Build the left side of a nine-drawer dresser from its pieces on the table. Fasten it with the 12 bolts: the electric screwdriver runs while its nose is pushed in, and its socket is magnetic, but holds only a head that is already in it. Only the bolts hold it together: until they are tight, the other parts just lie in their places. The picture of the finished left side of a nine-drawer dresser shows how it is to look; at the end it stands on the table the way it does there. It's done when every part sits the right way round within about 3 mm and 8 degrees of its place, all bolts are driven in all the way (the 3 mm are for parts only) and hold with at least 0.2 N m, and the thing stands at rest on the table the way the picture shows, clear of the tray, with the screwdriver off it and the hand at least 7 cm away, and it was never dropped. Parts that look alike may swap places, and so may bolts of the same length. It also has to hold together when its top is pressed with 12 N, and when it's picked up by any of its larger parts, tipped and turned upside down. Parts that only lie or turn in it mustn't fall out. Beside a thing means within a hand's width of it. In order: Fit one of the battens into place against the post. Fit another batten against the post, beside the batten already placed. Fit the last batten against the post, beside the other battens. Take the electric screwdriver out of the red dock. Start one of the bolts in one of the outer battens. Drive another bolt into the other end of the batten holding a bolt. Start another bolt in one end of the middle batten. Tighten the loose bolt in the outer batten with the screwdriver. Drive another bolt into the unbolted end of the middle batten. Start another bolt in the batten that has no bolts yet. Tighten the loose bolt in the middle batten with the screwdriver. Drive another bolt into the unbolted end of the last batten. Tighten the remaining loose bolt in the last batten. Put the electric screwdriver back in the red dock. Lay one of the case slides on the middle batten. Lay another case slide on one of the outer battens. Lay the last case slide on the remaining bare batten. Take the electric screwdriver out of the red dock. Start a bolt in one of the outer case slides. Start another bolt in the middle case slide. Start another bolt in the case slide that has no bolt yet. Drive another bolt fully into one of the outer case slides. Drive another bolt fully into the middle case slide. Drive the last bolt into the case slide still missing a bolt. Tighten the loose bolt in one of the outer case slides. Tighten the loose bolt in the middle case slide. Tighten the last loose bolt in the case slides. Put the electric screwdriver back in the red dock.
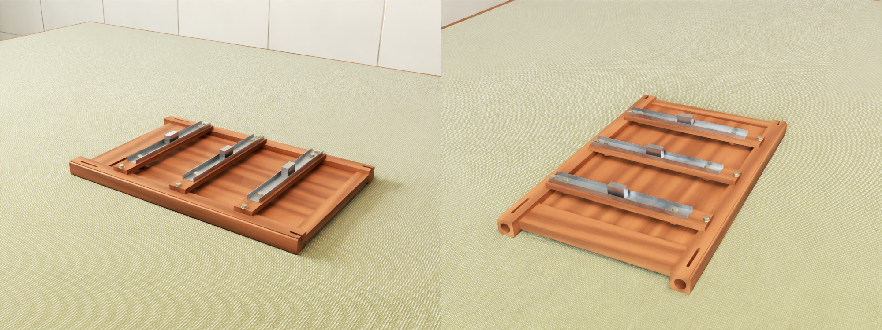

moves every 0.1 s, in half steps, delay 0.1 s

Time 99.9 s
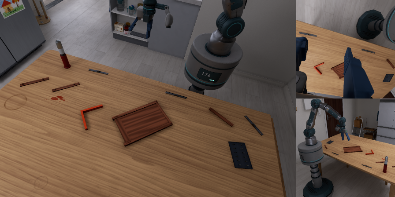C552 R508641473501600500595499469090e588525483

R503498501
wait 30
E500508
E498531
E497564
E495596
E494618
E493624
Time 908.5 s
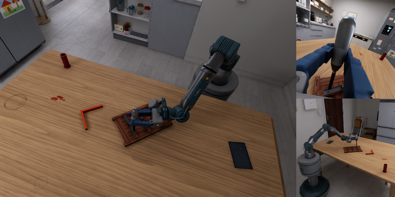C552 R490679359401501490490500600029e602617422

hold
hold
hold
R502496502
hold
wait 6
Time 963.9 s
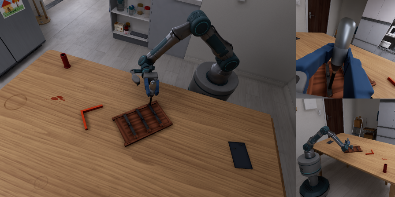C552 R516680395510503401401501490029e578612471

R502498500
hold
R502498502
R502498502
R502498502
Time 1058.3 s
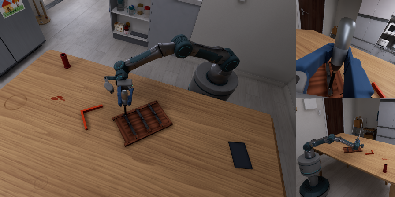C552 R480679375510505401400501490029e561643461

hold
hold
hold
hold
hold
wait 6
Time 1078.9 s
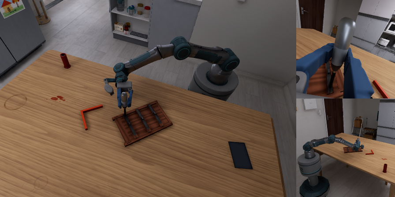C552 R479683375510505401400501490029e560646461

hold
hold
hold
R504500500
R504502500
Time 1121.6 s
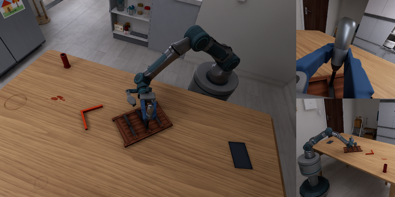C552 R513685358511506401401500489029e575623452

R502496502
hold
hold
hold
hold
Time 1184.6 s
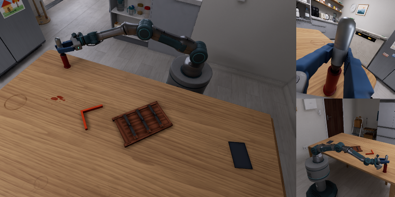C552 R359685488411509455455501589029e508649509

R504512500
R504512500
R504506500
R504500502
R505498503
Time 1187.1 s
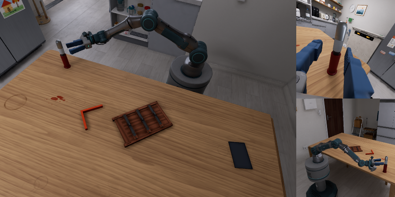C552 R374687499411509456456501590062e514634514

R514498509
hold
hold
hold
R504496500
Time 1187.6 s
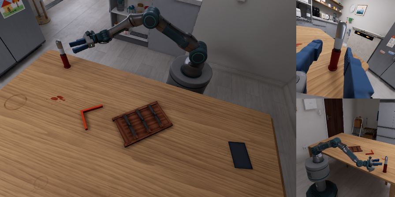C552 R378687501411509456455501590062e516632515

hold
hold
hold
hold
hold
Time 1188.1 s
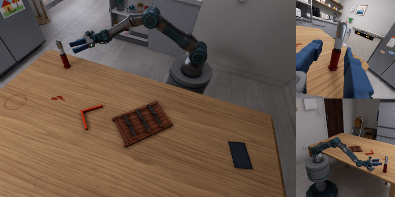C552 R378687501411509455455501590062e516632515

hold
hold
hold
hold
hold
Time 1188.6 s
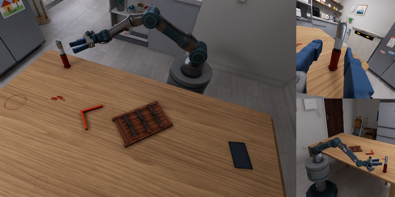C552 R378687501411509455455501590062e516632515

done
